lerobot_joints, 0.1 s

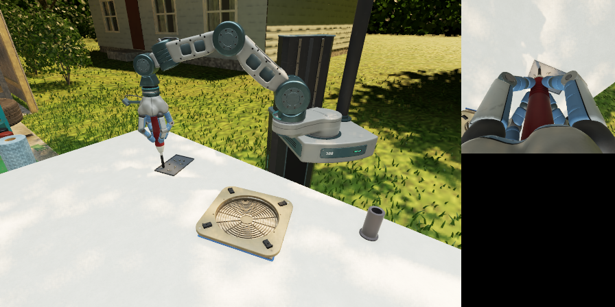R joints 73 33 42 71 -3 67 135, -14 -622 144, 2 0 -100, -53 85 -1, 27, tips 0 -20 156, 23 0 156, 0 25 156, -23 0 157. Torso joints 563. Base. Camera 879 -497 523, -87 15 -47, 17 98 0
{"j1.pos": 72.7, "j2.pos": 33.4, "j3.pos": 42.4, "j4.pos": 70.5, "j5.pos": -3.5, "j6.pos": 67.2, "j7.pos": 134.8, "grip.pos": 17, "thumb_x.pos": 0.0, "thumb_y.pos": -20.3, "thumb_z.pos": 156.4, "index_x.pos": 23.3, "index_y.pos": 0.0, "index_z.pos": 156.3, "middle_x.pos": 0.0, "middle_y.pos": 25.5, "middle_z.pos": 155.9, "ring_x.pos": -22.9, "ring_y.pos": 0.0, "ring_z.pos": 157.2, "t1.pos": 562.8, "forward.pos": 0.0, "left.pos": 0.0, "turn_left.pos": 0.0}

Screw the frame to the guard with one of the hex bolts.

{"j1.pos": 74.0, "j2.pos": 30.5, "j3.pos": 44.1, "j4.pos": 67.4, "j5.pos": -3.7, "j6.pos": 68.8, "j7.pos": 127.5, "grip.pos": 8, "thumb_x.pos": -2.0, "thumb_y.pos": 0.7, "thumb_z.pos": 145.5, "index_x.pos": -6.7, "index_y.pos": -1.0, "index_z.pos": 139.3, "middle_x.pos": -9.0, "middle_y.pos": -12.5, "middle_z.pos": 129.9, "ring_x.pos": 17.1, "ring_y.pos": -1.0, "ring_z.pos": 129.3, "t1.pos": 562.7, "forward.pos": 0.0, "left.pos": 0.0, "turn_left.pos": 0.0}
